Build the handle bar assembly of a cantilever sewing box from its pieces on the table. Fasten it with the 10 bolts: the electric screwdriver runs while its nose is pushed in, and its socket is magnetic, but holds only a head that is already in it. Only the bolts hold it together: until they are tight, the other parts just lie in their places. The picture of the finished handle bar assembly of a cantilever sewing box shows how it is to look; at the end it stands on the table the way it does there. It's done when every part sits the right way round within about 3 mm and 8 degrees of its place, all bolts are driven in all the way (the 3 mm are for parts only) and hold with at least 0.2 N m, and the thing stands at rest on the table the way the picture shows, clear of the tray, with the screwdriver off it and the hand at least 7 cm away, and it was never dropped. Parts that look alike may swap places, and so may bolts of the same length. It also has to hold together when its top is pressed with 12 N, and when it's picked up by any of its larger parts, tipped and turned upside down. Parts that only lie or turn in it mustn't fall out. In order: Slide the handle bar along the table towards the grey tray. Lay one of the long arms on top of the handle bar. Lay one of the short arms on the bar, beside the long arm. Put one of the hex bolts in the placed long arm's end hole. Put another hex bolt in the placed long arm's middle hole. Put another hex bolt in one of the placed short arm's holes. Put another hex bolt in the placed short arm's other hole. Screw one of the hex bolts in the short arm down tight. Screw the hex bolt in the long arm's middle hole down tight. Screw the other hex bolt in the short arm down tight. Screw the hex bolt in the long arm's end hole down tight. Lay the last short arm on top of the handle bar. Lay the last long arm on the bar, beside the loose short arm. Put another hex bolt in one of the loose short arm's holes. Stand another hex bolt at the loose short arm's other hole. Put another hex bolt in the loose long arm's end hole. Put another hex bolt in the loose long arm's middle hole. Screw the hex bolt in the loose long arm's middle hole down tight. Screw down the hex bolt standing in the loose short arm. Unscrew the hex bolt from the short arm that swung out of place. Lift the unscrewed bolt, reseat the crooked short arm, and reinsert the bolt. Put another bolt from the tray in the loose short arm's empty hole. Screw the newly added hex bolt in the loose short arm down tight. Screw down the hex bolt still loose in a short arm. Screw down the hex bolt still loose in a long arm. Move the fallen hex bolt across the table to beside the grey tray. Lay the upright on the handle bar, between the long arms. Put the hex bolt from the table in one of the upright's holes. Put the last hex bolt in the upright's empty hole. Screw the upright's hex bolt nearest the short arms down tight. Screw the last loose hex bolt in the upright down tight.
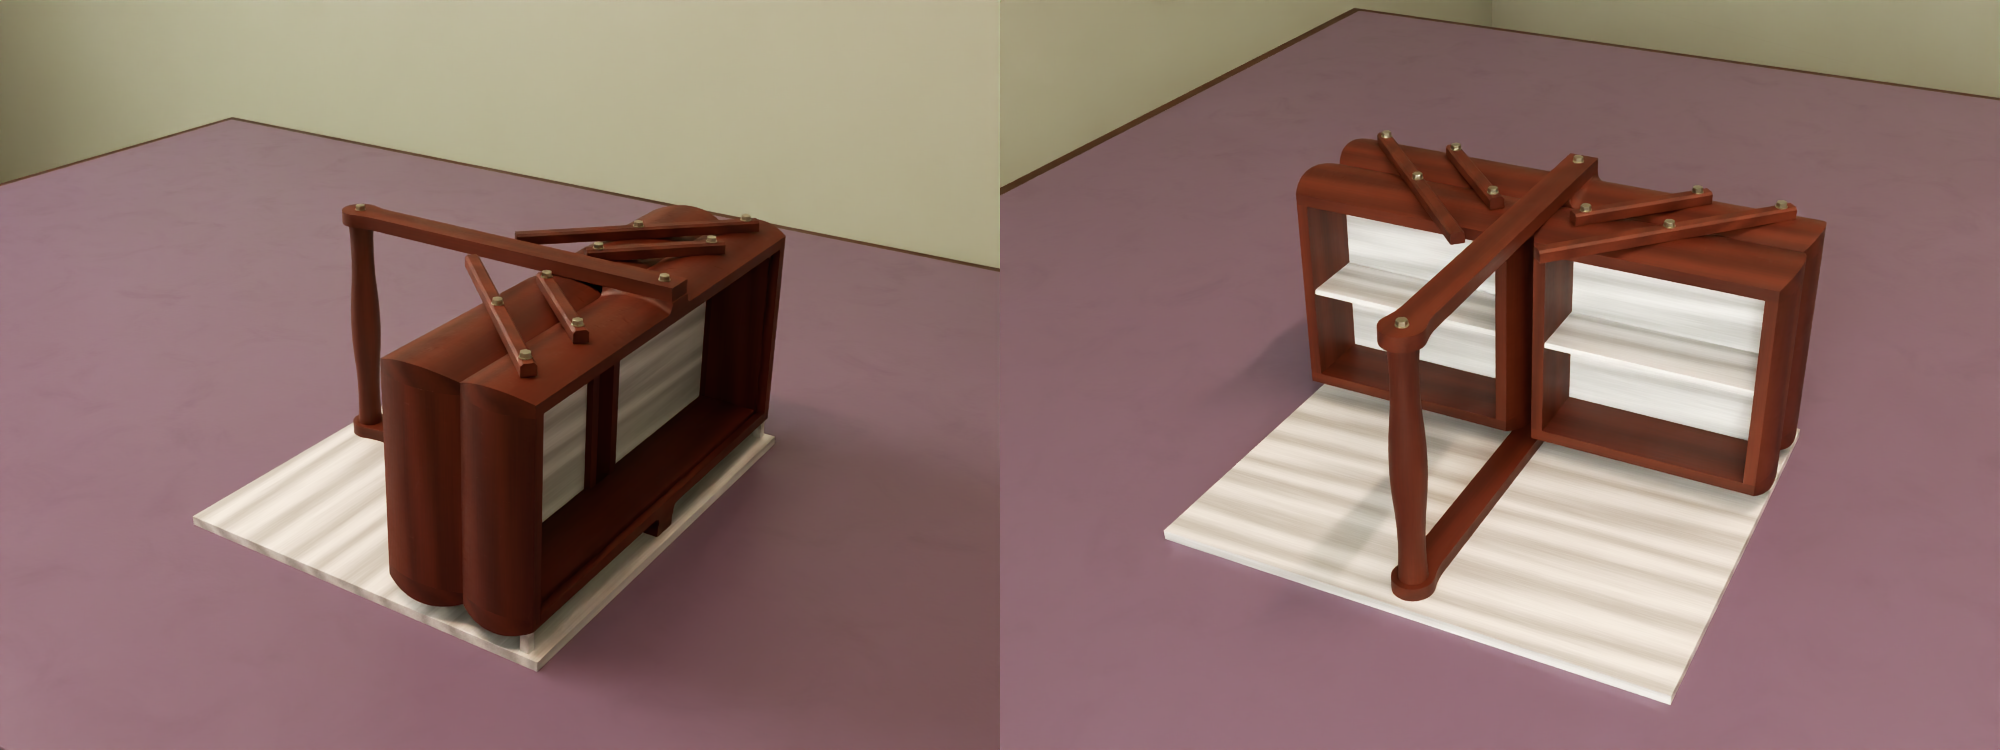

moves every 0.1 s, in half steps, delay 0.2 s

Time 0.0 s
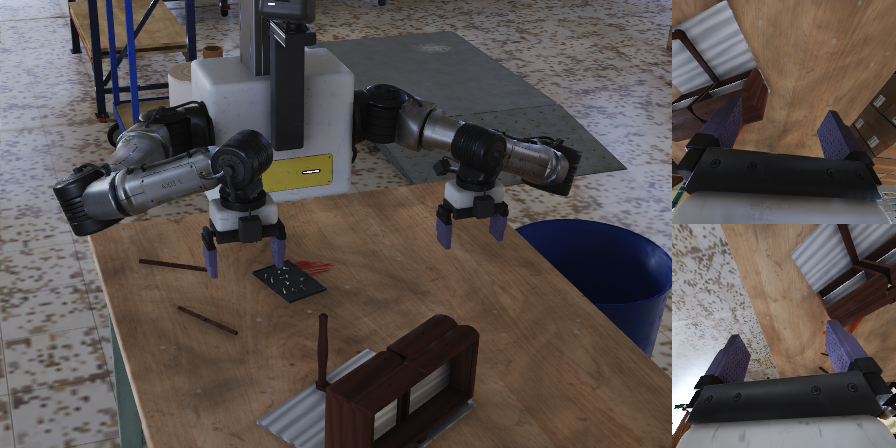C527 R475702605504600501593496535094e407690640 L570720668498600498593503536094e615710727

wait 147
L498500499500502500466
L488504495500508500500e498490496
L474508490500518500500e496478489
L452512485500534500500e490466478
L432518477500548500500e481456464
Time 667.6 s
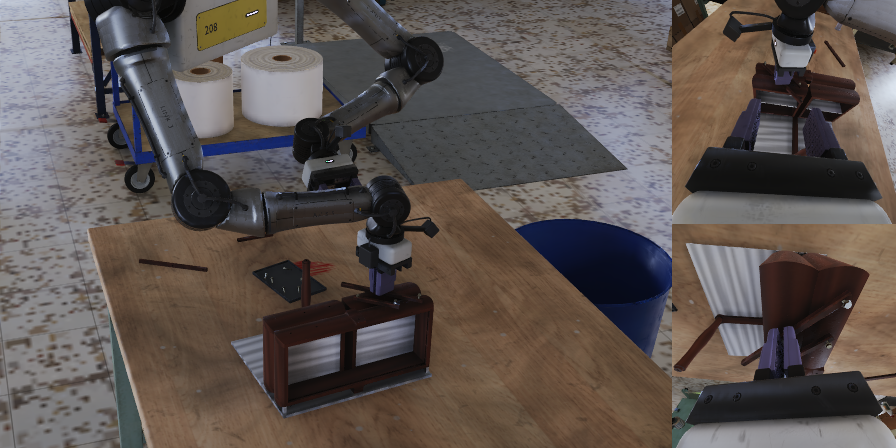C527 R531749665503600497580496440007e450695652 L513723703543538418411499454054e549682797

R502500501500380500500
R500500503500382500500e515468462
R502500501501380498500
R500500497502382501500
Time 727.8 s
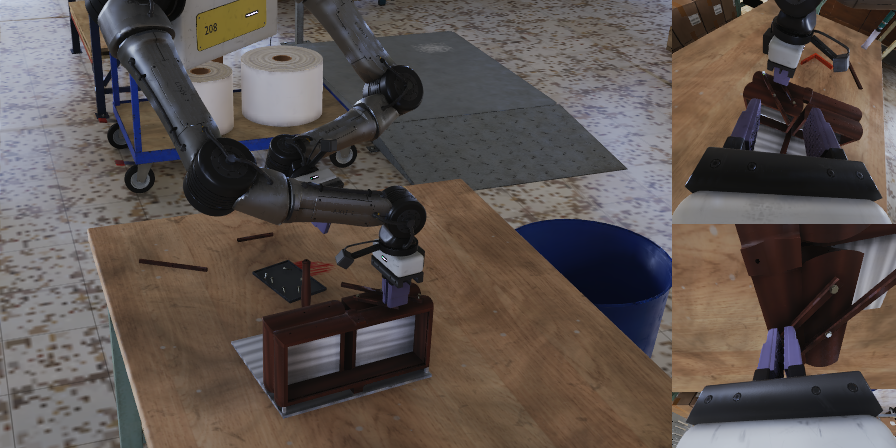C527 R536748658500600504484496599006e460677636 L510722686562538431426499433054e537692778

R500500500500618500500
R500500500500620500500
R500500500500620500500
R500500500500618500500e490524520
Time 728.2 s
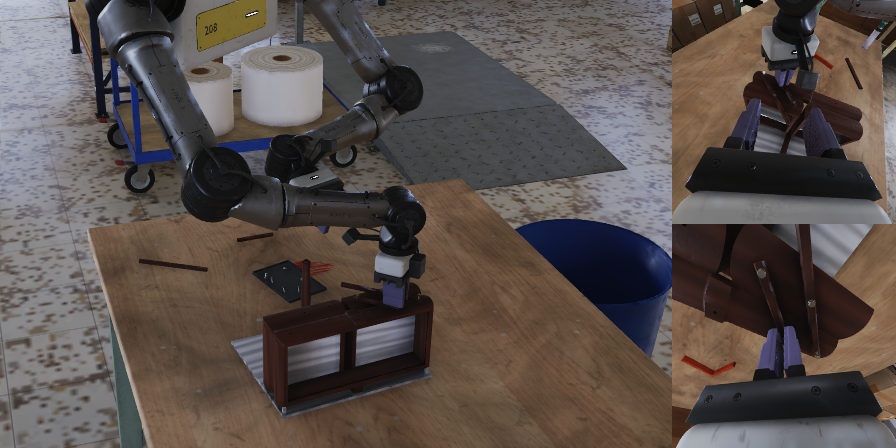C527 R538748657503600503558496581006e458683640 L510722686562538431426499433054e537692778

R500500500498618499500
R500500500498618499500
R500502500500620500500
R500500500500620500500e493522532
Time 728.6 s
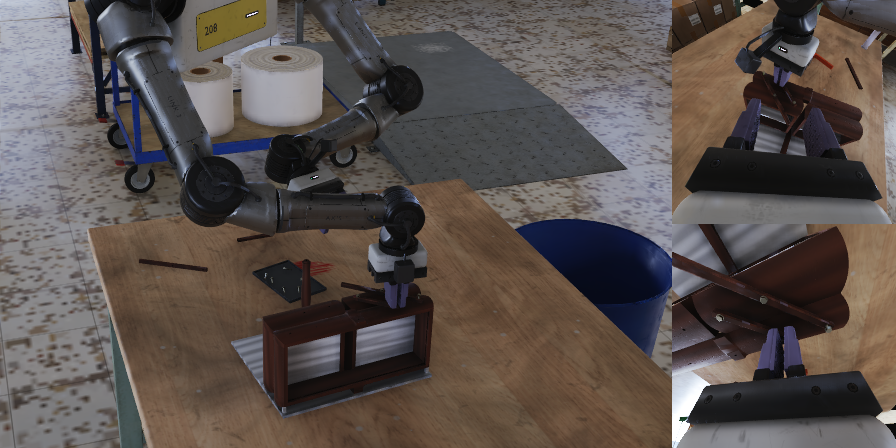C527 R537748655504600499600496495006e456688645 L510722686562538431426499433054e537692778

R499500502500618500500
R499500502500618500500
R499500502500618500500
R499500502500574500514
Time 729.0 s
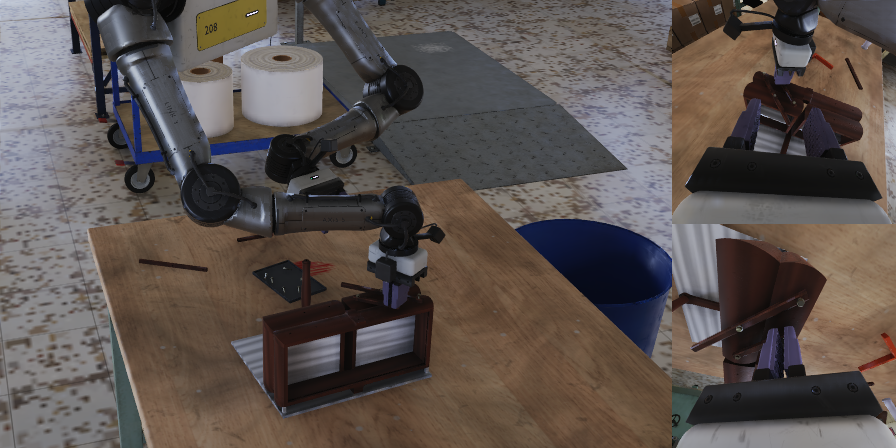C527 R536748654503600497567496426006e454694653 L510722686562538431426499433054e537692778

R499500502500482500504
R499500502500408500500
R499500502500382500500
R500500500500380500500
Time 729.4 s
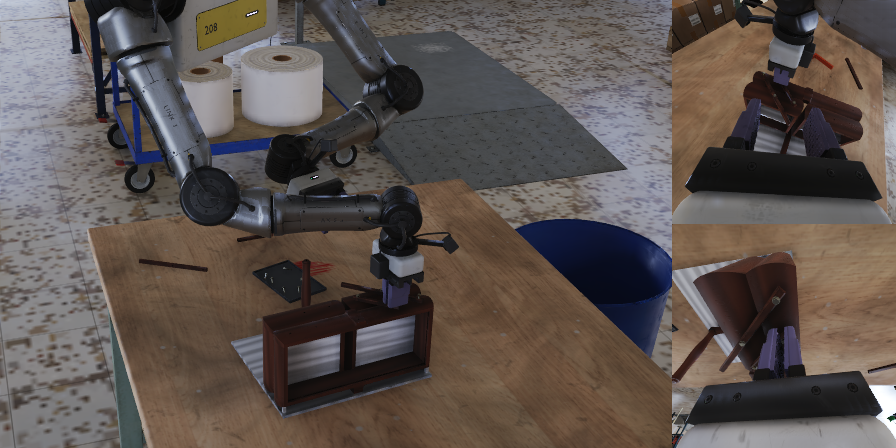C527 R536748654503600497575496434010e454694654 L510722686562538431426499433054e537692778

R501500498500382500500e509472460
R501500498500382500500
R500500497500382500500
R500500500500382500500
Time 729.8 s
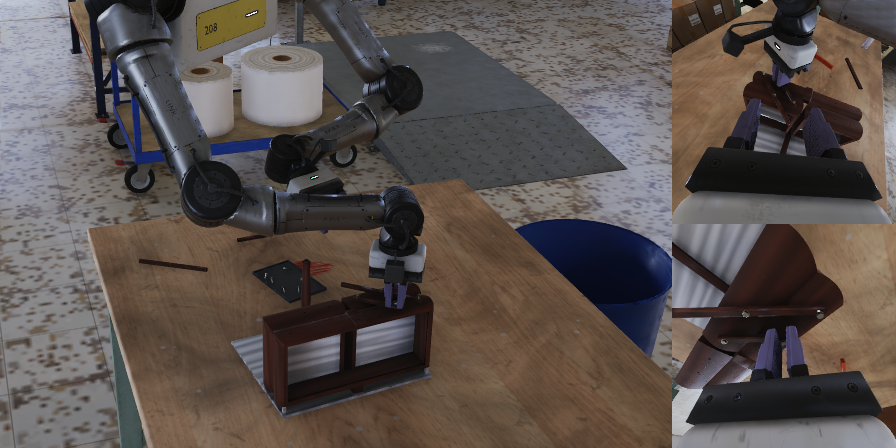C527 R538748655505600499600495506010e455689646 L510722686562538431426499433054e537692778

R501500498500382500500
R500498500502382501500e513470474
R500498500502382501500
R500500497500382500500
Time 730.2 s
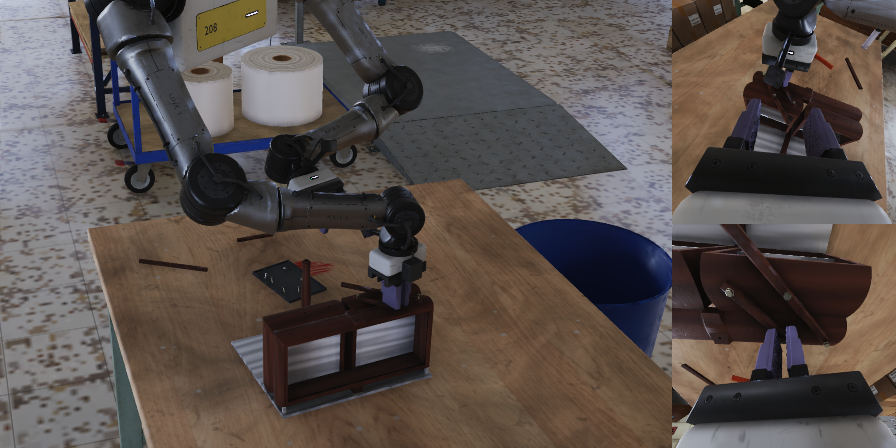C527 R538748657503600504549495587010e457683640 L510722686562538431426499433054e537692778

R499500502500382500500
R499500502500382500500
R500500500500382500500e513472482
R501498498500382500500
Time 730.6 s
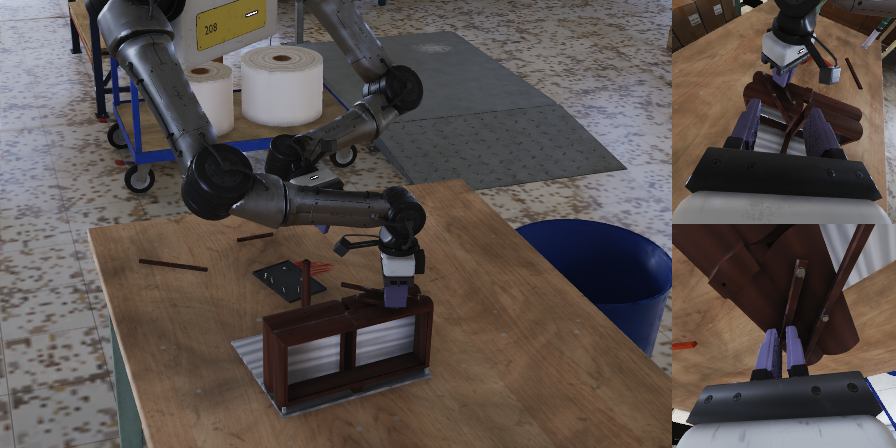C527 R536748658499600504463496593010e460678636 L510722686562538431426499433054e537692778

R501498498500382500500
R499500502500380500500
R500500503500382500500
R502500501500382500500
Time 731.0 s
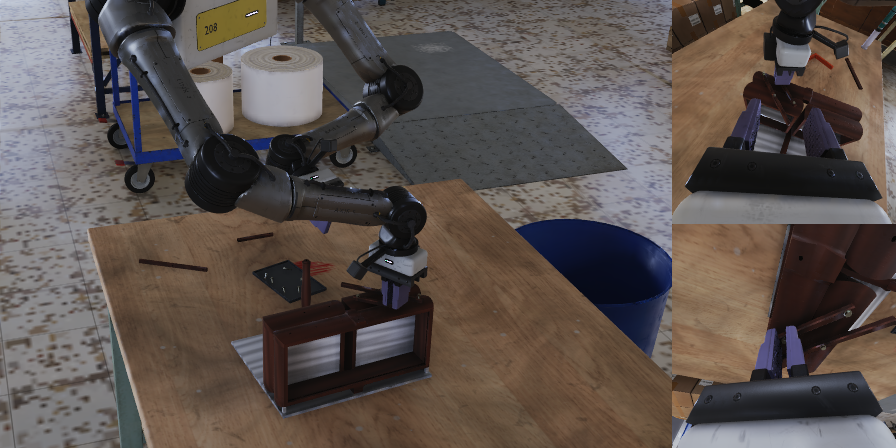C527 R534748657497600502405496529010e462673633 L510722686562538431426499433054e537692778

R502500501500382500500e516474490
R500500500500380500500
R500500500500380500500
R500500500500382500500
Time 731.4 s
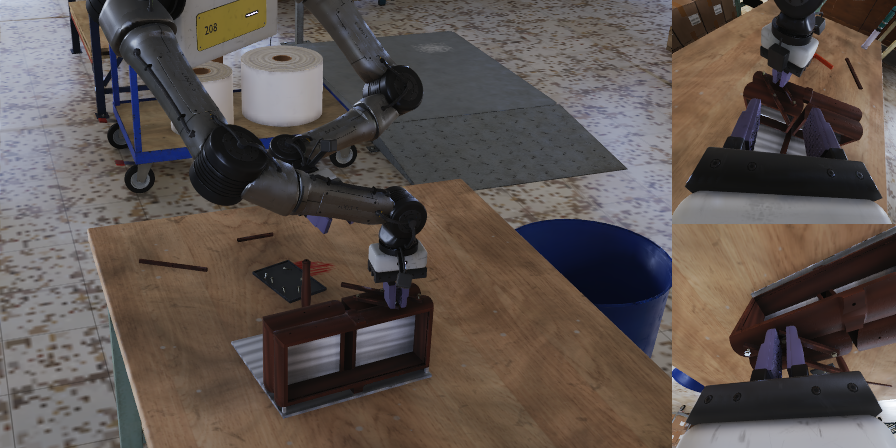C527 R534748656497600498417496444010e465668631 L510722686562538431426499433054e537692778

R500500500500382500500
R500500500500382500490
R498500499500382500500e512478495
R498498499500404500500
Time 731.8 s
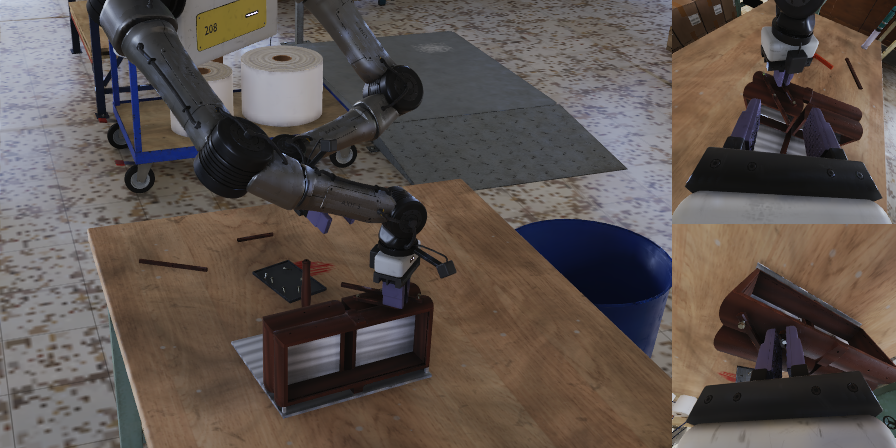C527 R535749654499600496491496400010e467664630 L510722686562538431426499433054e537692778

R501498498500450500500
R500500500
hold
hold
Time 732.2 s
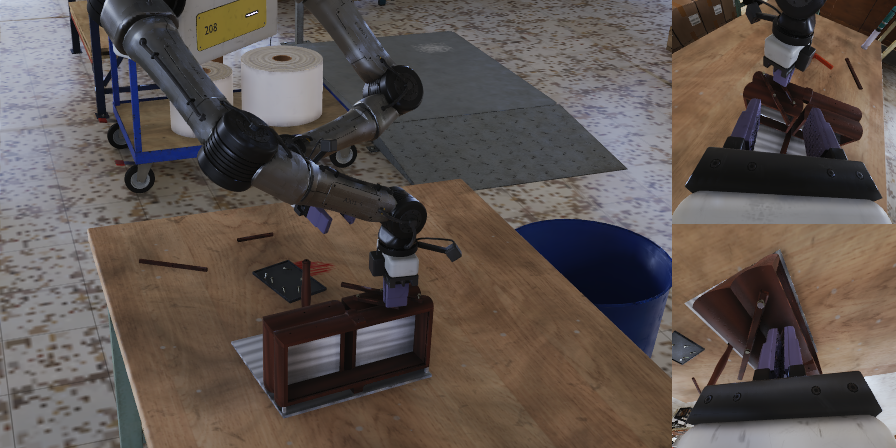C527 R535748654501600496524496403006e469662630 L510722686562538431426499433054e537692778

hold
hold
hold
hold
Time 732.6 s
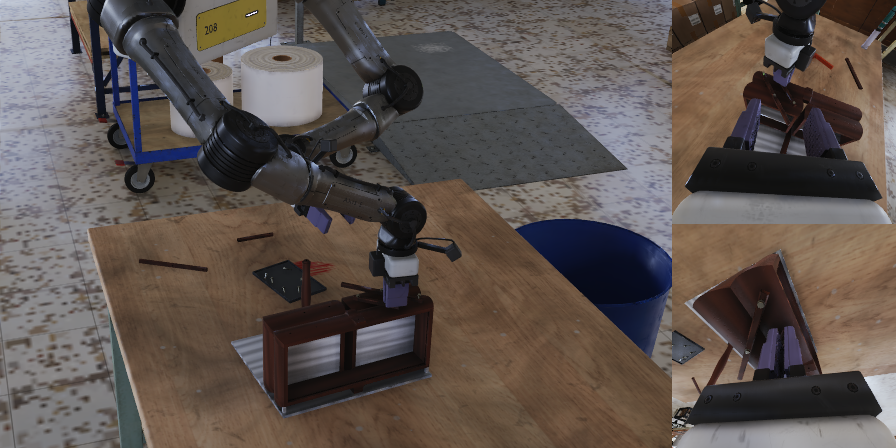C527 R535748654501600496524496403006e468662630 L510722686562538431426499433054e537692778

hold
hold
R500500500500506500500
R500500500500544500500
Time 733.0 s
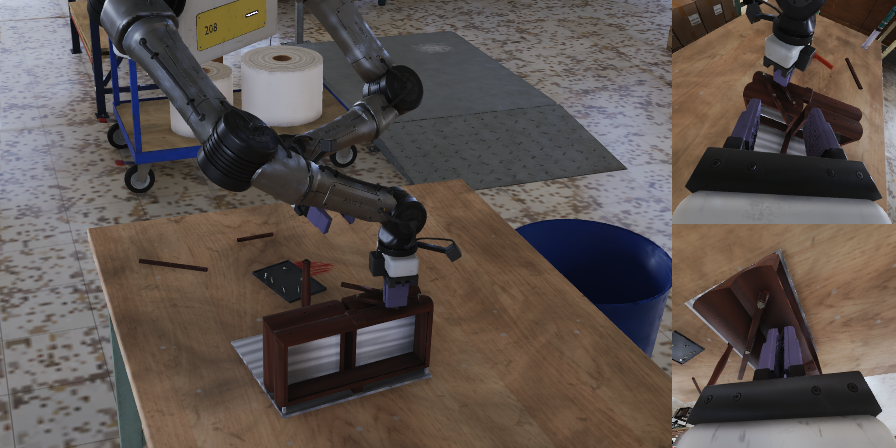C527 R535748654501600496524496403006e468662630 L510722686562538431426499433054e537692778

R502500501500590500500
R502500501500614500500
R500500500500618500500
R500500500500618500500e492514503
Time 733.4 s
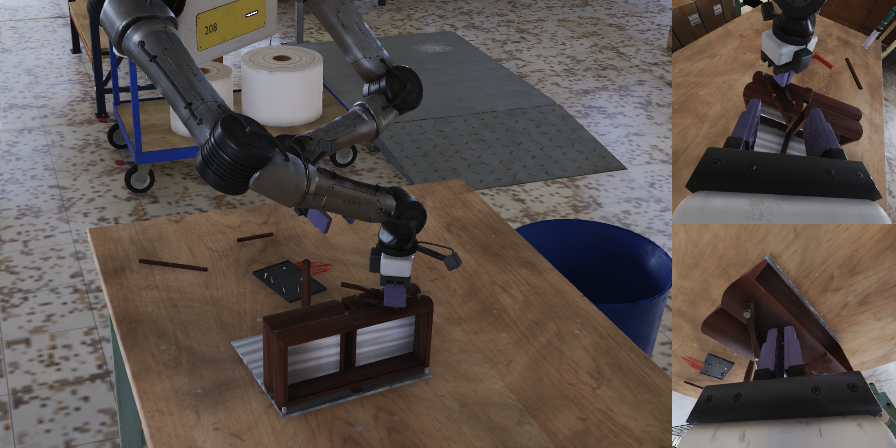C527 R534748655498600497458496409006e467665630 L510722686562538431426499433054e537692778

R499502502500618500500
R499502502500620500500
R500502500500620500500
R500502500500618500500
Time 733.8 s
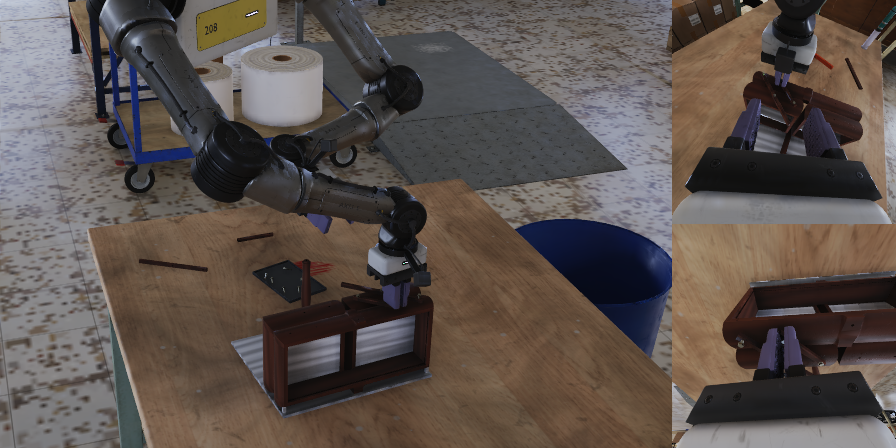C527 R534748656496600499406496465006e464669631 L510722686562538431426499433054e537692778

R500502500500618500500e491518508
R498502499500618500500
R498502499500618500500
R498502499500620500500
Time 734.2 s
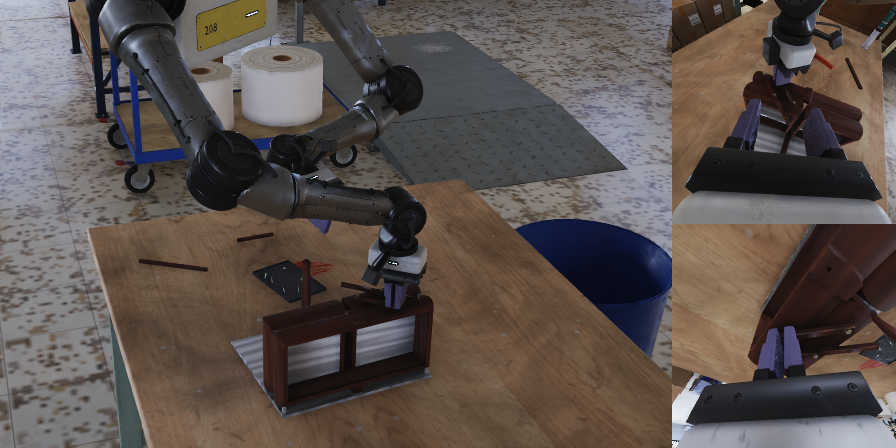C527 R535748658497600503414496551006e462673633 L510722686562538431426499433054e537692778

R500502500500620500500
R500502500500618500500e491520516
R500502500500618500500
R499500502500620500500
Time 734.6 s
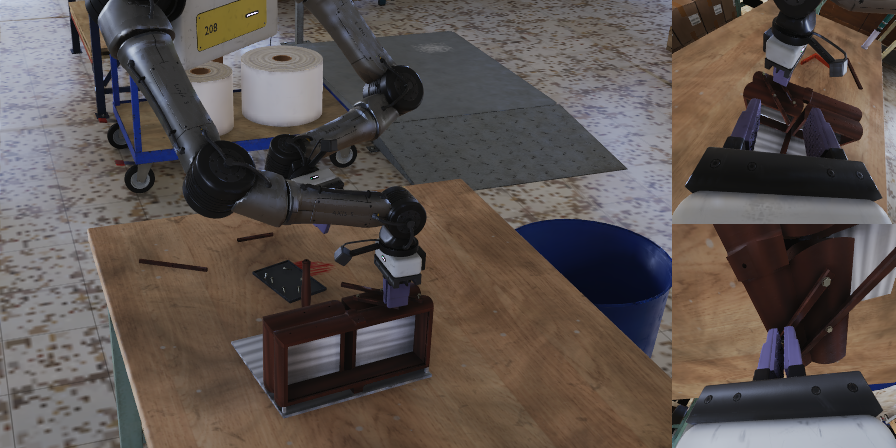C527 R537748657501600504497496600006e460678637 L510722686562538431426499433054e537692778

R500500500500620500500
R500500500501618498500
R499500502501618498500e490524518
R499500502500620500500
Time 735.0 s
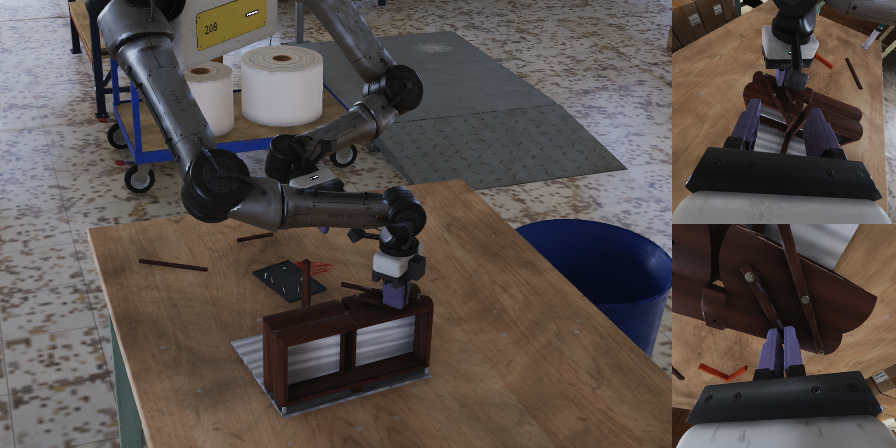C527 R538748656504600502576496565006e457684641 L510722686562538431426499433054e537691778

R499500502500618500500
R500500503500618500500
R500500503500618500500e493524532
R502500501500620500500
